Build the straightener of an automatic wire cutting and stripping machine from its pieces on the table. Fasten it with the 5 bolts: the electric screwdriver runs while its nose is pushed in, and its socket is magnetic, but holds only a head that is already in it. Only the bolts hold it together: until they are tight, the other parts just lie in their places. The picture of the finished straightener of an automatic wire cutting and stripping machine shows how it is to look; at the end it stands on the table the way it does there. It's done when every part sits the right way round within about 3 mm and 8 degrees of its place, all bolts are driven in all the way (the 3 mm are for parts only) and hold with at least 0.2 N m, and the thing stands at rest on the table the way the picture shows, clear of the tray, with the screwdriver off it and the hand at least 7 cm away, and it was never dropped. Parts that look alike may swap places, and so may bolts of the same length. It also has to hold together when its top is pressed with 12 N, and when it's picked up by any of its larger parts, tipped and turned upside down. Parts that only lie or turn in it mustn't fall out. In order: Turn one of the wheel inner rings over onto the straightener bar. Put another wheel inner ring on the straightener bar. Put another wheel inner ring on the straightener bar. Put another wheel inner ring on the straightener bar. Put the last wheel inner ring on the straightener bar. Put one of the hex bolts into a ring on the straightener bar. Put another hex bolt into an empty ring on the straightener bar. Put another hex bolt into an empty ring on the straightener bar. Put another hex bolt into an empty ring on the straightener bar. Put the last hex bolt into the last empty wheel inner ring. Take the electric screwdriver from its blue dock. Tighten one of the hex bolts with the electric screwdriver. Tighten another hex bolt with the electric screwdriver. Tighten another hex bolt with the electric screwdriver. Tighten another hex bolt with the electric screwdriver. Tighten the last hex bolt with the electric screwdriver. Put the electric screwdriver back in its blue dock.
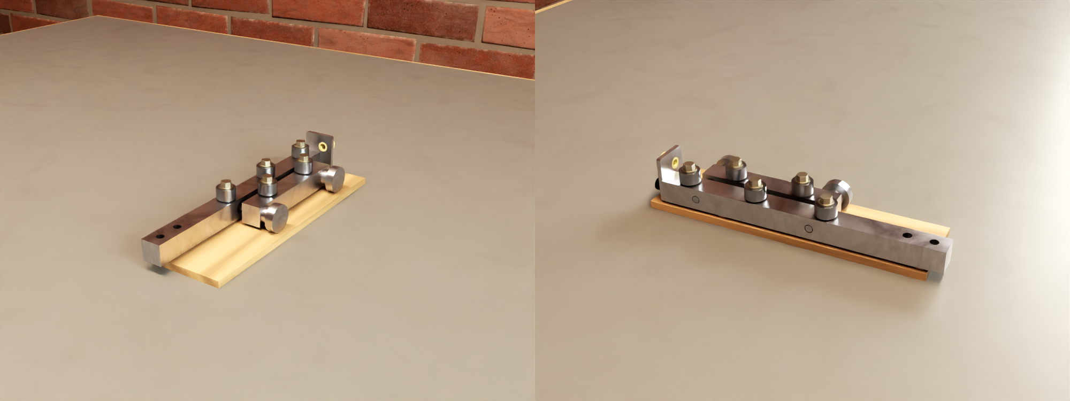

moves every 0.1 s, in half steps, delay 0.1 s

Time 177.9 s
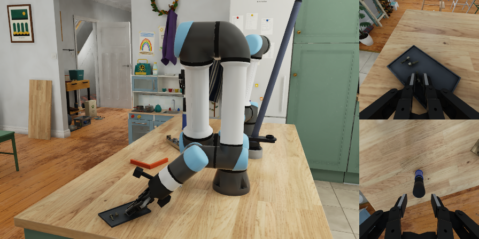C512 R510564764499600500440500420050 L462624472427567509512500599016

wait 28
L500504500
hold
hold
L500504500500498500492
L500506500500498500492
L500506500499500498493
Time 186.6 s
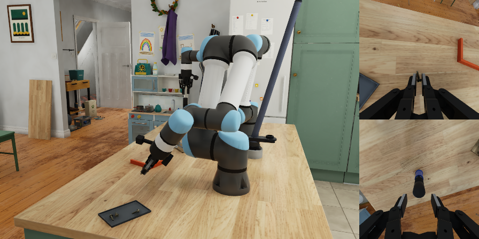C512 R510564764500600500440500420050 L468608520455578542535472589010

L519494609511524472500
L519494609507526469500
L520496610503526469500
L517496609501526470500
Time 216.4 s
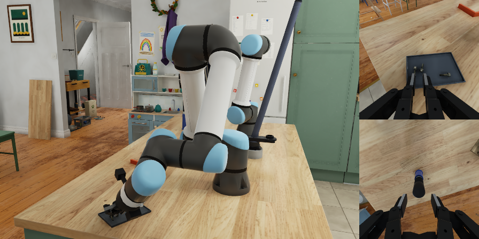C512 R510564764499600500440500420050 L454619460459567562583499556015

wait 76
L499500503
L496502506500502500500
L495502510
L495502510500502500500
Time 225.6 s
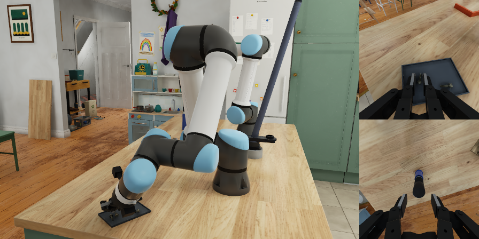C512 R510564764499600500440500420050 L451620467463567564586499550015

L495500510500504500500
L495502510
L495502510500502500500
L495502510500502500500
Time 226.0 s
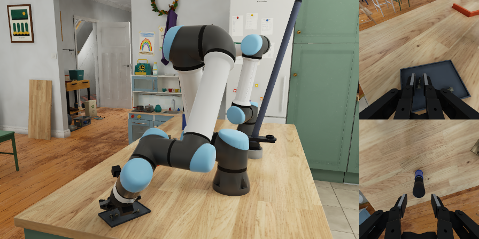C512 R510564764499600500440500420050 L450621470465567565588499548015

L495502509
L497506508500502500500
L497508508
L498510505500502500500
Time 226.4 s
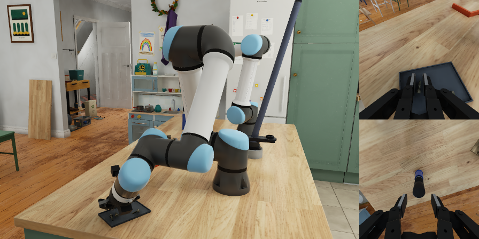C512 R510564764499600500440500420050 L449621472466567566588499547015

L499510503
L500512500
L501510497
L504504494
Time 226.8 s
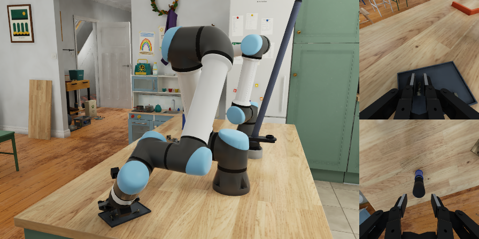C512 R510564764499600500440500420050 L448624472467567566589499546015

L505500491
L505500491
L505500491
L505500490
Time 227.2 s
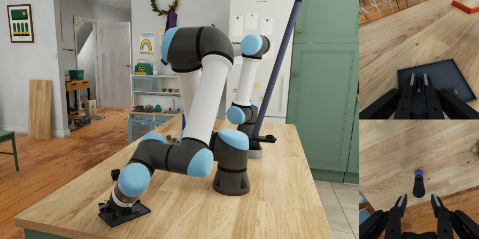C512 R510564764499600500440500420050 L449624471466567566589499546015

L505500490
L505500491
L505500491
L505500490
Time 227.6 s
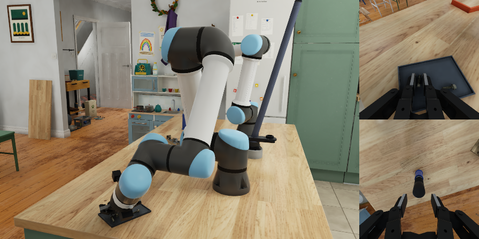C512 R510564764499600500440500420050 L450624469466567566589499546015

L503500492
L501502497
L500504500
hold
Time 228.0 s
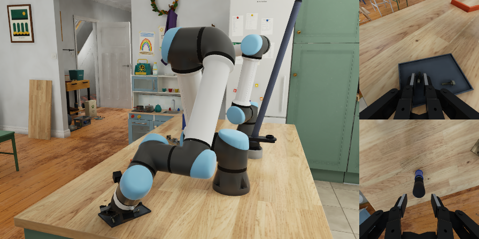C512 R510564764499600500440500420050 L451624467466567566589499546015

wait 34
L500504500
hold
hold
L500504500498500501485
hold
hold
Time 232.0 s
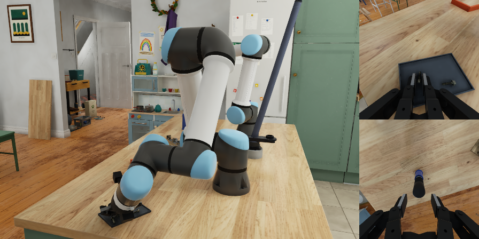C512 R510564764499600500440500420050 L451624467466567566589500546011

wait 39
L501500502
L501480502
L502456506499504498500
L506440526497510497500
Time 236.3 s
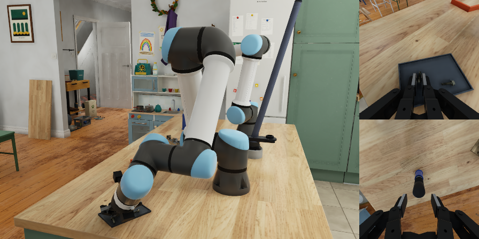C512 R510564764499600500440500420050 L451623468466567566589500546010

L512440551494516496500
L517452577491522493500
L521470597488528492500
L524486604486530493500
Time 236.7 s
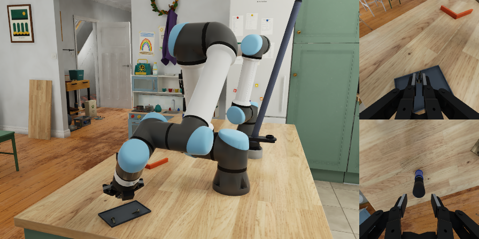C512 R510564764499600500440500420050 L453611478475571565593499537010

L525490608486532493500
L525494608484534493500
L527494606483534494500
L527494607481536495500
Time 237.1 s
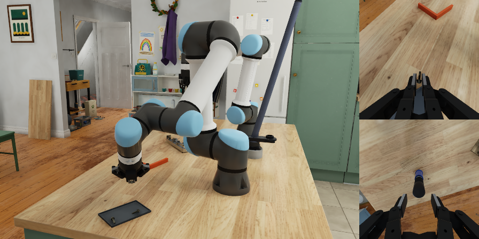C512 R510564764499600500440500420051 L459609500494579561599497514010

L526494604479538495500
L524494600478538498500
L525494602477538501500
L527494606475538503500
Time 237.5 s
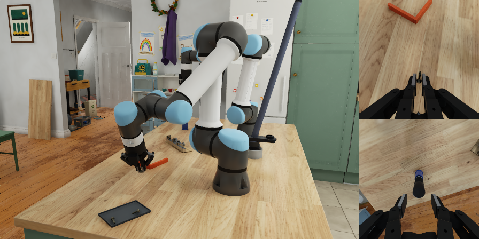C512 R510564764500600500440500420050 L465607526513589544599494484010

L525496606476538505500
L524496604477538507500
L523494603478538509500
L521494603478538511500
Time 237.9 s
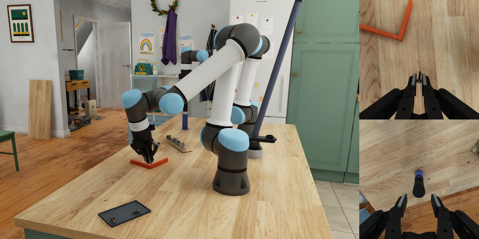C512 R510564764500600500440500420050 L470606546519595524592492461010

L521496603479536513500
L523494603481536516500
L524494604481536518500
L522494605484536519500
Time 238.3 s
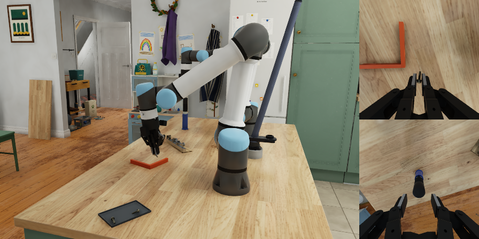C512 R510564764500600500440500420050 L475605571511599500576491435010

L520496606487534520500
L520496604487532522500
L520496606490532523500
L519494609492532524500
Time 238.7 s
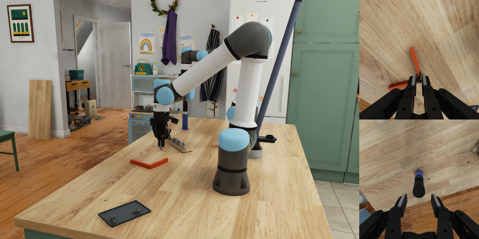C512 R510564764500600500440500420050 L479604591497599488561493421010

L519494609494532524500
L520494606498530522500
L520494606501528523500
L520496606501526523500
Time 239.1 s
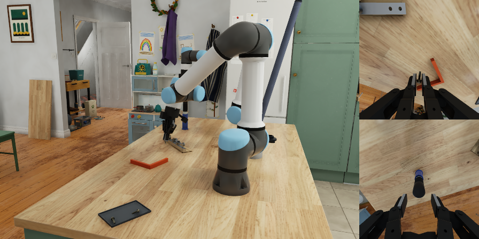C512 R510564764499600500440500420050 L484602615476596486542497409010

L519498609502524523500
L518504607504524520500
L518510607505522517500
L519516602507520517500
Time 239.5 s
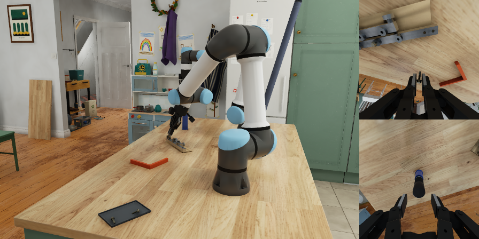C512 R510564764499600500440500420050 L488602638458591492524503403010

L519522598506518515500
L515524587507514512500
L510526575506512510500
L509524561506510509500
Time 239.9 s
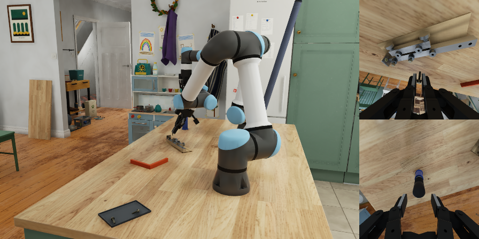C512 R510564764499600500440500420050 L493606659449586501511508401010

L506524549504508505500
L504520537
L502516527
L501506513
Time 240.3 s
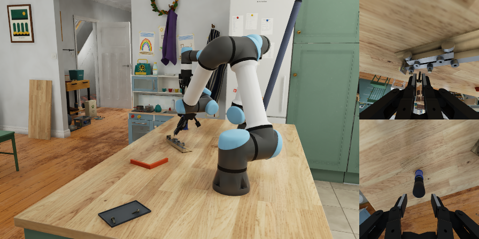C512 R510564764499600500440500420050 L495610671445583506505510401010

L499502503
hold
hold
hold
hold
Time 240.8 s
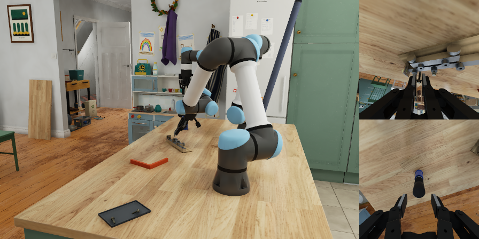C512 R510564764499600500440500420050 L495611672445584506505511401010

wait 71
L498500501
L498502501
L497504499
L499506498
L500508500
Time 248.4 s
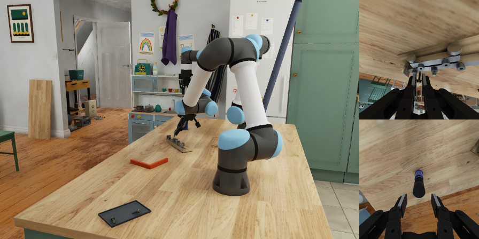C512 R510564764499600500440500420050 L495612672445584506505511401010

L500510500
L500510500
L500508500
L500508500
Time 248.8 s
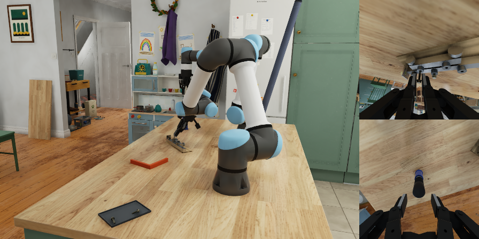C512 R510564764499600500440500420050 L495614672445584506505511401010

L500510500
L500510500
L502510499
hold
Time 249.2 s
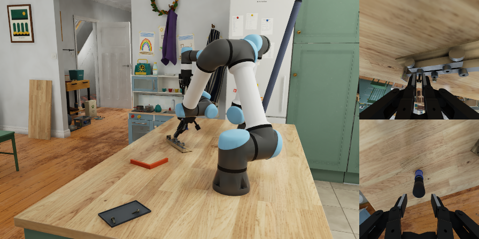C512 R510564764499600500440500420050 L495616672445583506505511401010

L500504500
hold
hold
hold
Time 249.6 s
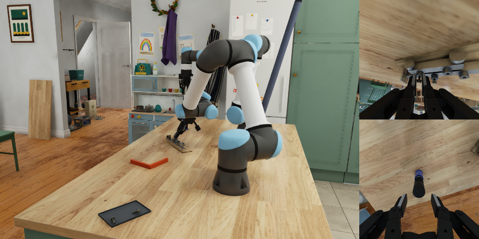C512 R510564764499600500440500420050 L495616672445584506505511401010

hold
hold
hold
hold
L500500500498500501500
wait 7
L502500499
hold
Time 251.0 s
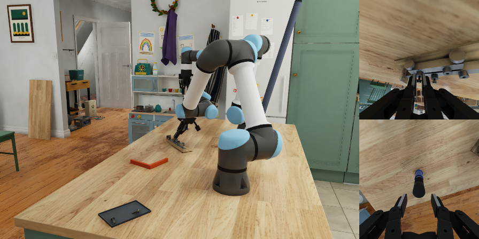C512 R510564764499600500440500420050 L495616672445583505505510401010

hold
hold
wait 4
L500500500500500500514
L500500500500500500507
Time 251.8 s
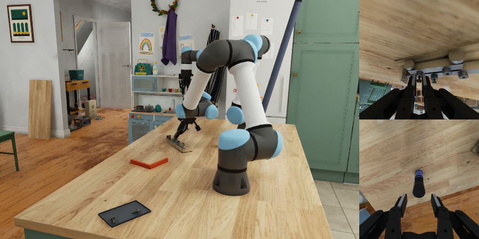C512 R510564764499600500440500420050 L495616672445583505505510401018

hold
hold
hold
hold
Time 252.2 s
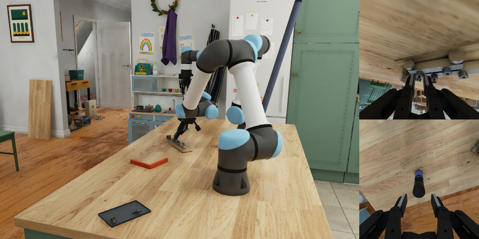C512 R510564764499600500440500420050 L495616672445583505505510401018

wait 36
L501494497
L500476496
L498456490497502499500
L493444471494502500500
L486446448487502501503
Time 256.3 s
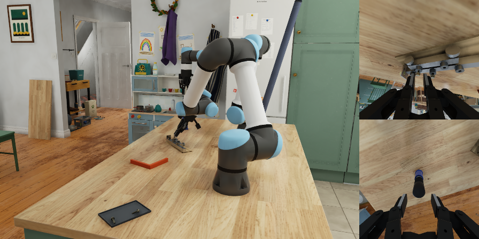C512 R510564764499600500440500420050 L495610670445584505504509400018

L481458424483504500500
L476476406480504499494
L472488397478504498500
L472496397476506499500
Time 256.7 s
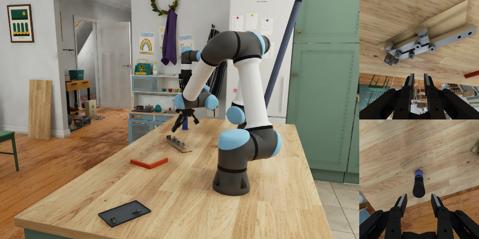C512 R510564764499600500440500420050 L491603655445583498502498400017

L471500393471506498500
L470504396471506497500
L470502396469506493500
L469502394468506491500
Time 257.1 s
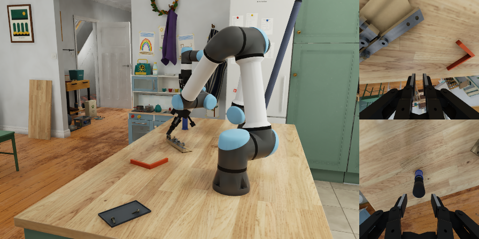C512 R510564764499600500440500420050 L484602630447583483495477403015

L470502396468508489500
L472502395467508487500
L472502397468508485500
L472502395469506482500
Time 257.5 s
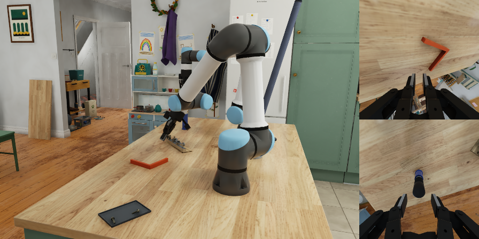C512 R510564764499600500440500420050 L478603610451582470488459410015

L471502393469506480500
L472500397470508478500
L470500396471508475500
L470500396472508472500
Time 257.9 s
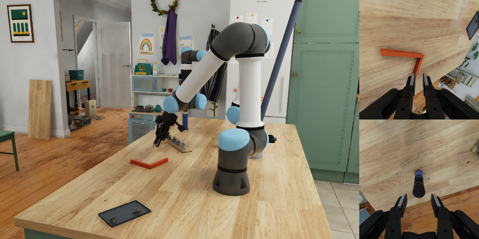C512 R510564764499600500440500420050 L472603588461580455475443421015

L472502395475508469500
L472502397477508468500
L472502395479508468500
L473502394480508467500
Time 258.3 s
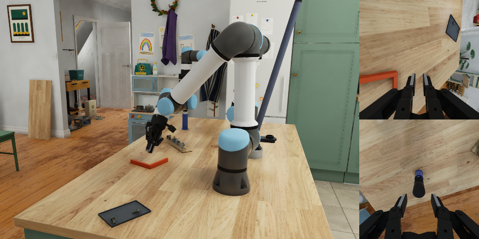C512 R510564764499600500440500420050 L466603562478578441454438436015

L472502395484506465500
L470502396486506465500
L470502398488508464500
L470502398490508463500
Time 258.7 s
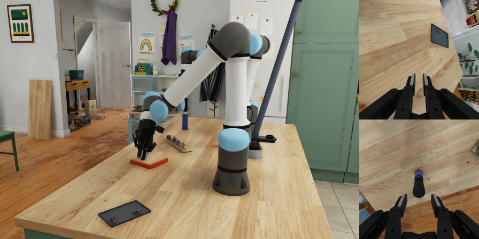C512 R510564764499600500440500420050 L460604543493575435438445444015

L473502399492506464500
L472502395495506465500
L470504396498506467500
L470508398498504468500
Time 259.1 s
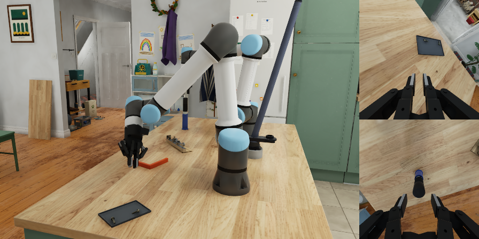C512 R510564764499600500440500420050 L454605518511572431421464450015

L471512400501504470500
L472516401502504471500
L474524403503504475500
L477530408504504477500
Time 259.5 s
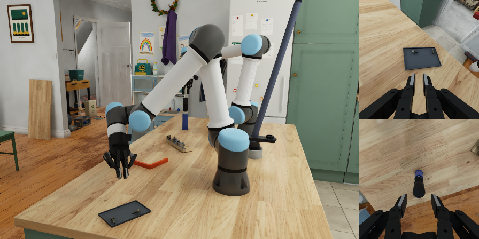C512 R510564764499600500440500420050 L449607499524569432415482451015

L478530423503504481500
L480532433503504486500
L483532446502502488500
L485528456501502491500
